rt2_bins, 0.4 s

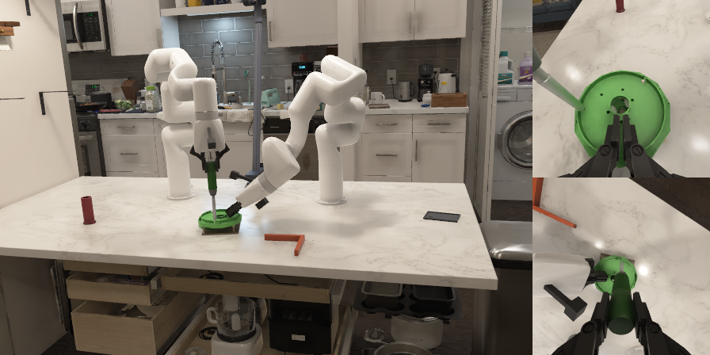R 484 -3 244, 4 2 -100, 46 -89 0, 30. L 425 43 69, 6 -79 -61, -99 0 -10, 4. Camera 2055 645 603, -93 -27 -24, -27 96 -5

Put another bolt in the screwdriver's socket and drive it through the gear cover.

0 128 128 125 128 128 128 196 128 128 128 128 128 128 235
